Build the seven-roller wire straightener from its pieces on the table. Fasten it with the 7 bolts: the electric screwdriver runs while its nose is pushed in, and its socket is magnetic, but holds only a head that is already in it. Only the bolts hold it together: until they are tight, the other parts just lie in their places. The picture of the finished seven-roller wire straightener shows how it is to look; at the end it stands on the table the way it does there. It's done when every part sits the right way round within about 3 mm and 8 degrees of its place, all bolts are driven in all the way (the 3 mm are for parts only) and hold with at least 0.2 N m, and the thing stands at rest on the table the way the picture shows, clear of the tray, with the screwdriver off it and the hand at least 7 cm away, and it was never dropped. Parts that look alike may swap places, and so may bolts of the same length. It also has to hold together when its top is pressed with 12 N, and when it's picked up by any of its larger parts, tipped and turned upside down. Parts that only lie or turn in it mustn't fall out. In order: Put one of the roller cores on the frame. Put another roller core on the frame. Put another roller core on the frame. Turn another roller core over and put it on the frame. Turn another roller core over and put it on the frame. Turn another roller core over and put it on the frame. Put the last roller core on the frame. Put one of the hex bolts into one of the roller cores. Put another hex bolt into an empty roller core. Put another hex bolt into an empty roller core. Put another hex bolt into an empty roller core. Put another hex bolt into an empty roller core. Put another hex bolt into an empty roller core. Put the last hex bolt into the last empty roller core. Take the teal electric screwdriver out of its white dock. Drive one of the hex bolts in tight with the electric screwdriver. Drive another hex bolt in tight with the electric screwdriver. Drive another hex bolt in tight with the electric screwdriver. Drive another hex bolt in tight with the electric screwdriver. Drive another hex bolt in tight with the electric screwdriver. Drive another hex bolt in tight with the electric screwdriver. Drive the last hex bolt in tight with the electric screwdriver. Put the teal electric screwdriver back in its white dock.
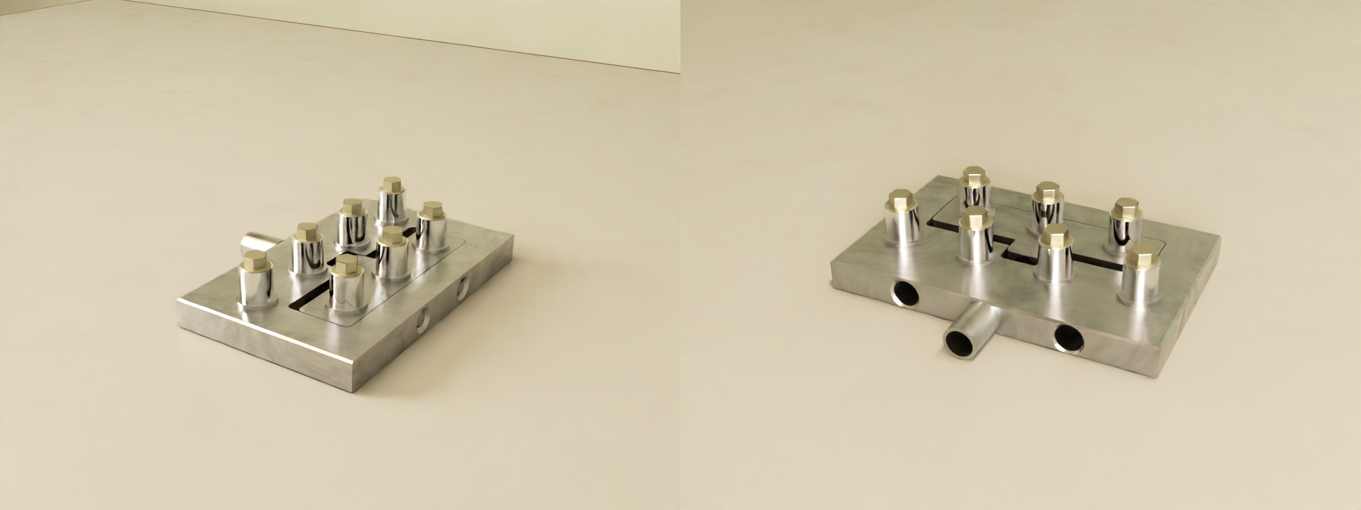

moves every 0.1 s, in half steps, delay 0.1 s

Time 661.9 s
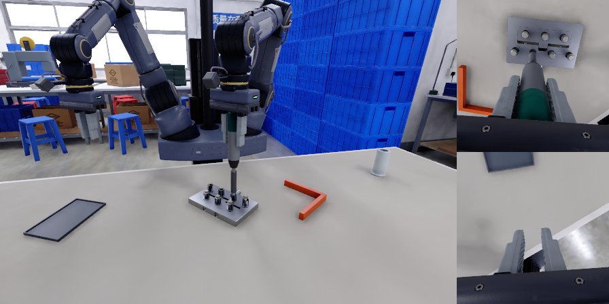C522 R400553410499600500405499530020e406455477 L503550386500600500422500562031e534470455

hold
hold
hold
hold
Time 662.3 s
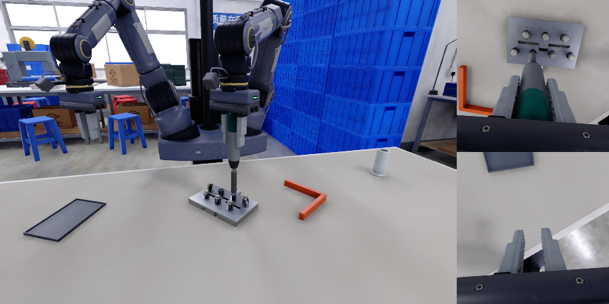C522 R400553410499600500405499530020e406455477 L503550385501600499422501562031e534470455

hold
hold
L500506504
L500508504
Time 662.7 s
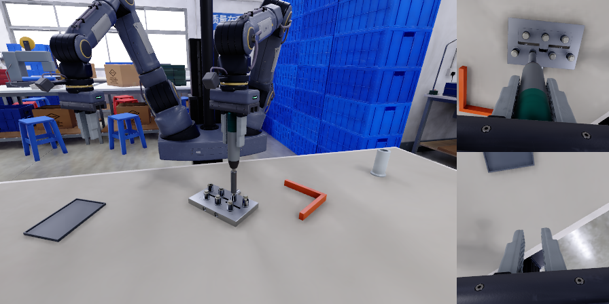C522 R400553410499600500405499530020e406455477 L503550385501600499422501562030e534470455

L500510504
L498510504
L499510506
L501510506
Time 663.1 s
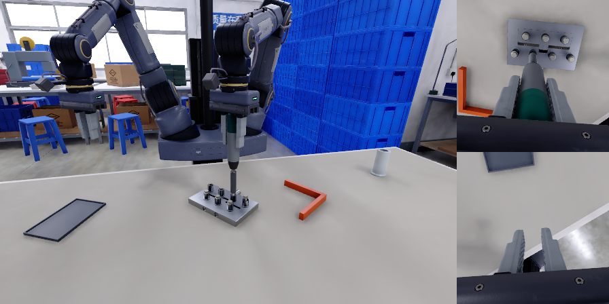C522 R400553410499600500405499530020e406455477 L502551385500600499422501562031e534470455

hold
L503510506
L501512506
L501512506
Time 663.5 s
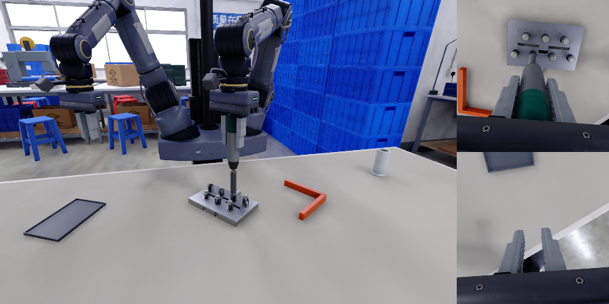C522 R400553410499600500405499530020e406455477 L503551385500600498422501562031e534470455

hold
hold
L501512506
L502512504
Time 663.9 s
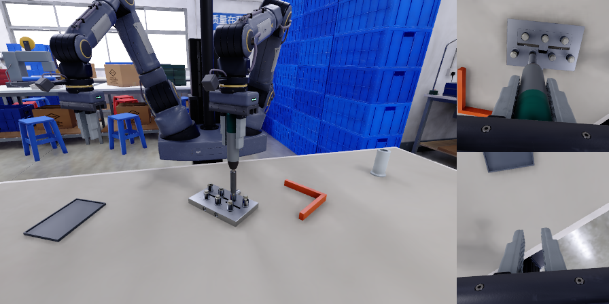C522 R400553410499600500405499530020e406455477 L503551385501600498422501562031e534470455

hold
L500512504
hold
hold
